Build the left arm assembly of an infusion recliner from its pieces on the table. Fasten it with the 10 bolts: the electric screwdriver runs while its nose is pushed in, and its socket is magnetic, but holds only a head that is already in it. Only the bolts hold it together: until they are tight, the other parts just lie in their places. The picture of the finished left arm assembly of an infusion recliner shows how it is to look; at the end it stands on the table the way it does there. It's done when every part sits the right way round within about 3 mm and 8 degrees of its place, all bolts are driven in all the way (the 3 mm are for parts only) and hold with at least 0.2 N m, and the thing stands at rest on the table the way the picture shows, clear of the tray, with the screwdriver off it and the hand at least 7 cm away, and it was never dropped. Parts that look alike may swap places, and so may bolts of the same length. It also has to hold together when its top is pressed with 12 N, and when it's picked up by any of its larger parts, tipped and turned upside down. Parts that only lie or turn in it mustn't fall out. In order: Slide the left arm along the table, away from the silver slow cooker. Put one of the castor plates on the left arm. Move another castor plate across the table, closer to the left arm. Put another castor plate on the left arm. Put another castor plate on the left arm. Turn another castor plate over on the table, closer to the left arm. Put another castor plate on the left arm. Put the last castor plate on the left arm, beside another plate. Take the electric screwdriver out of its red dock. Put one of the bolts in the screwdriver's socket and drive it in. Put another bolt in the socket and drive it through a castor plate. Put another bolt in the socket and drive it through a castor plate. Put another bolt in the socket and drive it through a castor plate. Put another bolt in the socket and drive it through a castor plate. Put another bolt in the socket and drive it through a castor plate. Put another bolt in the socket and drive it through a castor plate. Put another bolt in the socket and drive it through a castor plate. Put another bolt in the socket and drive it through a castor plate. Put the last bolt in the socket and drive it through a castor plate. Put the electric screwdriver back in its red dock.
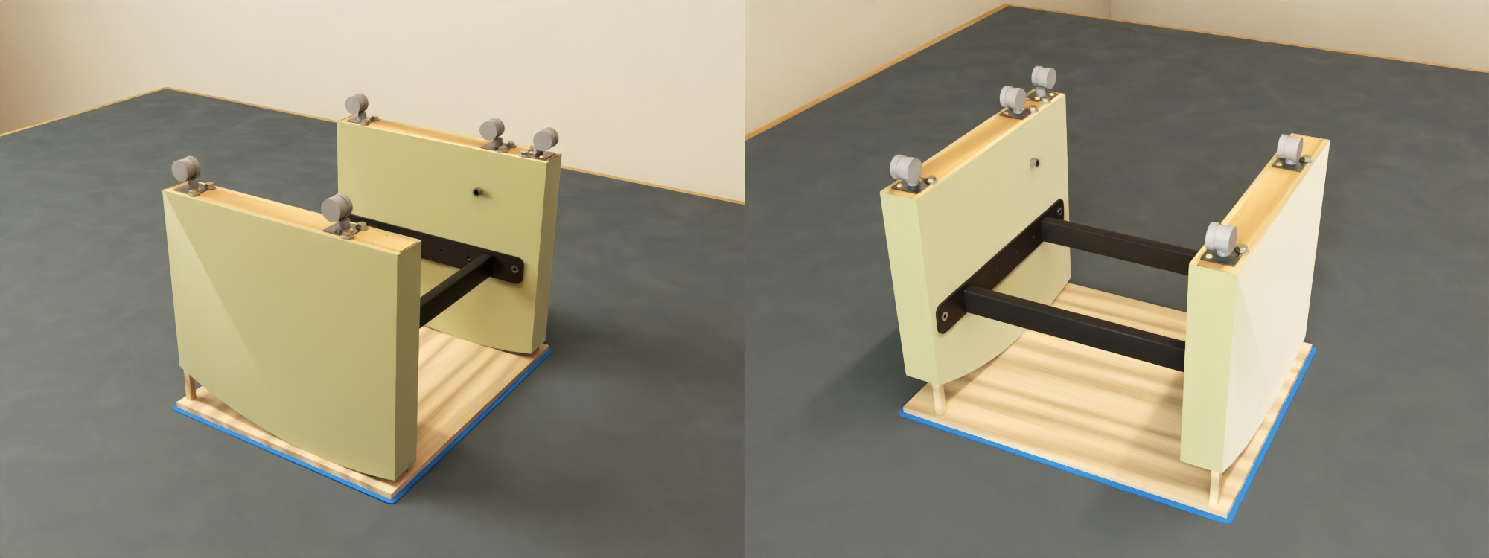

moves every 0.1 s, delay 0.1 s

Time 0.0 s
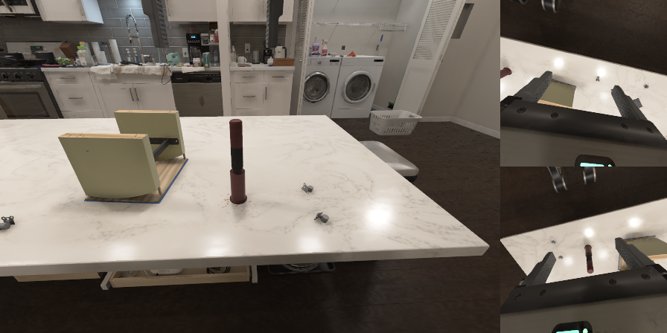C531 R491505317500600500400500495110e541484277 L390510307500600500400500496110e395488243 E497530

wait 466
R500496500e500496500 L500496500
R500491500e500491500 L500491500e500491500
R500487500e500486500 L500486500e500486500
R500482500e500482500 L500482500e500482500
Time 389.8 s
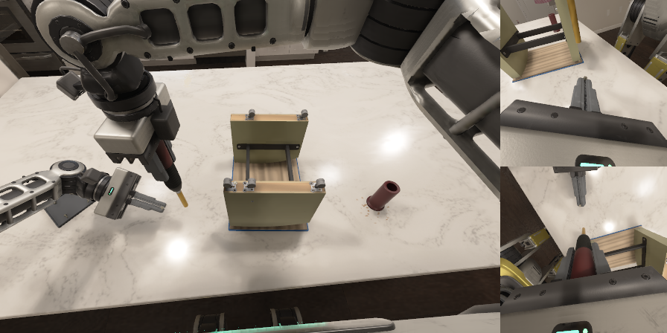C554 R464578301500600500507500600030e536520306 L449622304593533482471530409001e385569252 E496553

L526493494476494493500e506507503
L523492495483496494500
L518492496491498496500
L513493497496499498500
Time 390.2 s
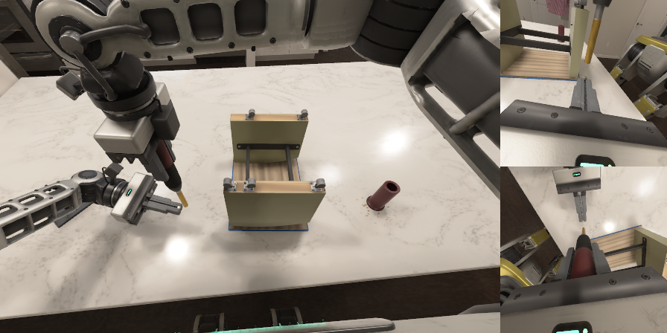C554 R464577301500600500507500600030e536520306 L460619302597518481481502402001e388573253 E496553

L508495498
L505497499
hold
L501499500
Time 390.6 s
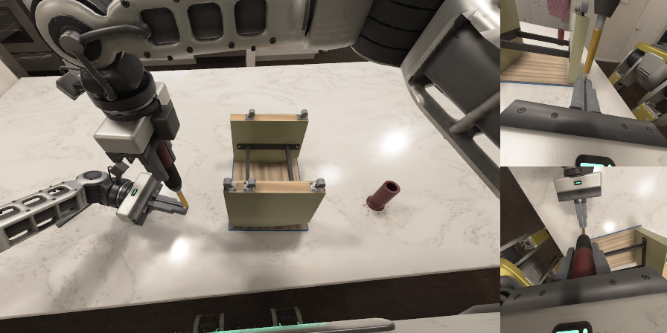C554 R464577301500600500507500600030e536520306 L463617301597516482481500402001e388573252 E496553

hold
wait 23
L500499500
L501497500
L501496500
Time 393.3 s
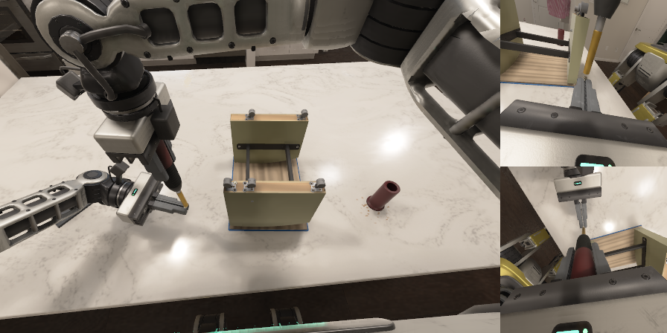C554 R464577301500600500507500600030e536520306 L464617301597516481481501402001e388573252 E496553

L500496500
L500497500
L501498499
R500499500500494500500 L502498499
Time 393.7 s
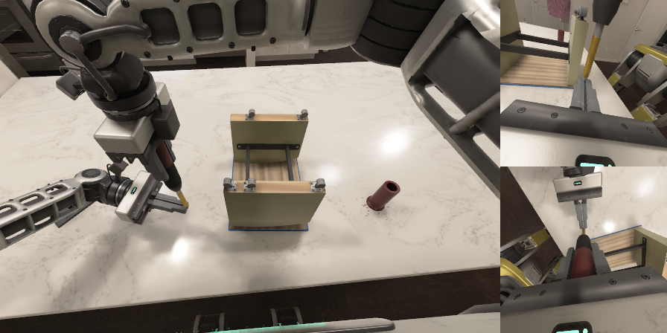C554 R464577301500600500507500600030e536520306 L464615301597517482481501402001e387572252 E496553

R500500500500486500500
R500501499500482500500 L501499500
R500501499500481500500
R500500500500481500500
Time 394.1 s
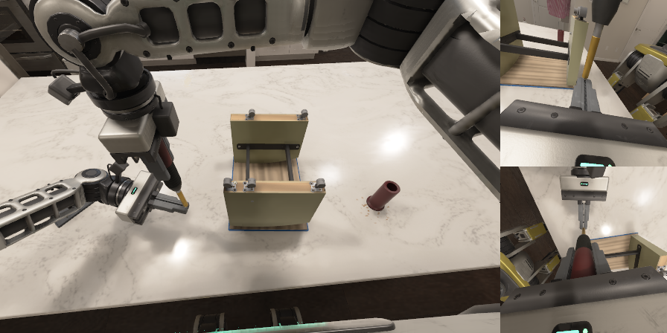C554 R464577301500600500490500599030e536520306 L464615301597517481481501402001e387572252 E496553

R500501500500481500500
R500501500500481500500
R500501500500481500500
R501500500500481500500 L500499500499500500500
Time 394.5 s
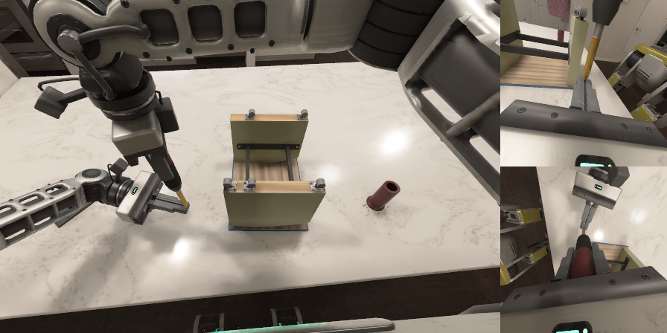C554 R464577301500600500461500592030e536521306 L464615301597517482481501402001e387572252 E496553

R501500500500481500500
R500501500500481500500 L500499501500500501500
R500501500500481500500
R500500499500481500500
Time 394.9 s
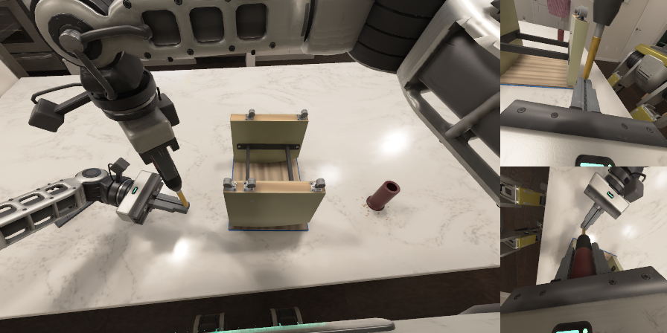C554 R464577301500600500436500577030e536522306 L465615301597518482481500402001e387572252 E496553

R500500499500481500500 L499499500500500500500
R500500500500481500500
R500500500500481500500 L500499500501500501500
R500500500500492500500
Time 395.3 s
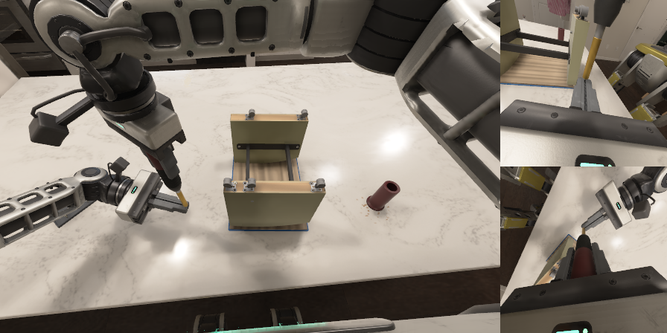C554 R464577301500600500416500555030e536522306 L464615301597518482481500402001e387572252 E496553

R500500500500509500500
R500500500500518500500 L500499500500500501500
R500500500500519500500
R500501500500519500500
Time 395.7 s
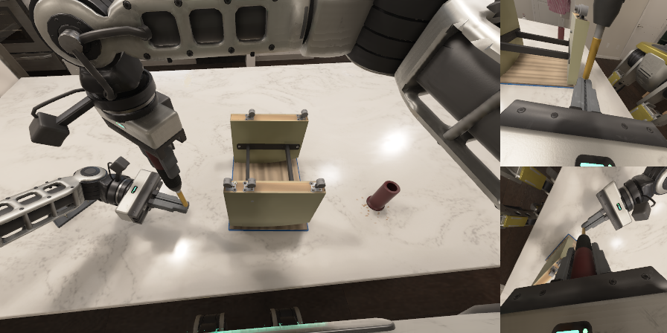C554 R464577301500600500419500559030e536522306 L464615301596520482481500402001e386571252 E496553

R500501500500519500500 L499499500500500500500
R500500500500520500500e500495499
R500500500500520500500 L500499500500500501500
R500500500500519500500
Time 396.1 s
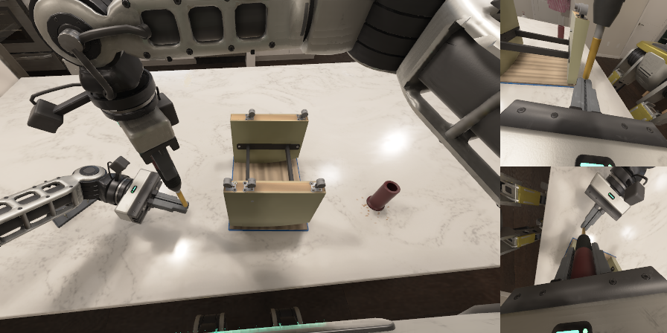C554 R464577301500600500440500580030e536521306 L464615301596521482481500402001e386571252 E496553

R500500500500519500500
R500501500500519500500 L499499500500500500500
R500501500500519500500 L499499500500500501500
R500500500500519500500
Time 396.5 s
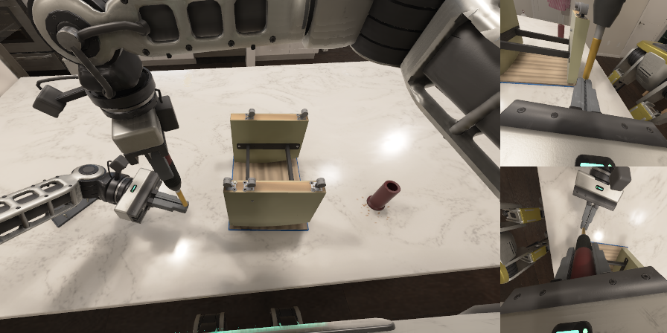C554 R464577301500600500467500594030e536520306 L464615301596523482481500402001e386570252 E496553

R500500500500519500500
R500501500500519500500 L500499500500500500500
R500500500500518500500
R500500500500513500500
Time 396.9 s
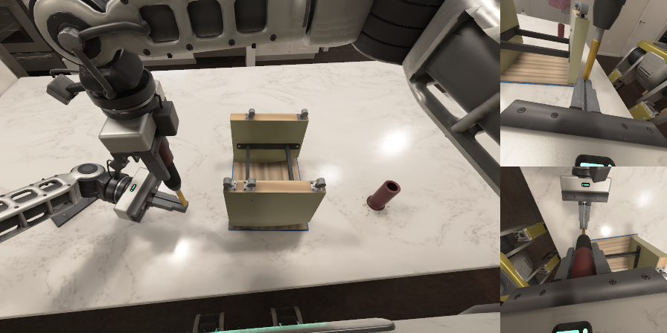C554 R464577301500600500496500600030e536519306 L464614301595524482481500402001e385570252 E496553

hold
hold
hold
hold
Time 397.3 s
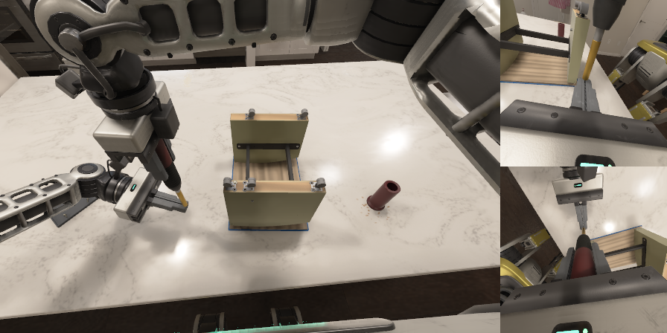C554 R464577301500600500507500600030e536519306 L464614301595524482481500402001e385570252 E496553

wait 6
L500500500500500501514
L500500500500500501511
hold
hold
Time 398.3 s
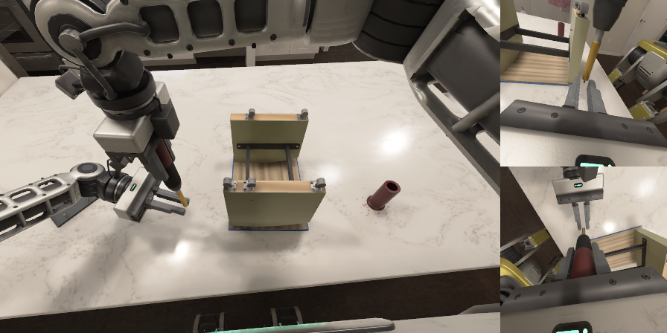C554 R464577301500600500507500600030e536519306 L464614301595525482481500402011e385570252 E496553

hold
L498500500
L495499500
R502496500 L488498503502500501500
R505491499 L481499506505501503500
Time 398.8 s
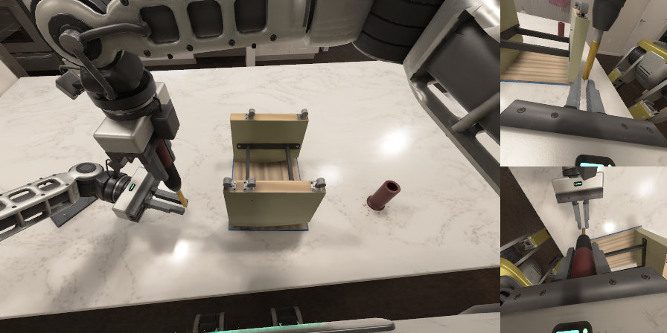C554 R464577301500600500507500600030e536519306 L463614301595525482481500402011e385569252 E496553

R510483499 L472502510509503507500e495487503
R515475500 L464506513514505512500
R519468501 L459510515519507516500
R522463500 L456512517521509518497
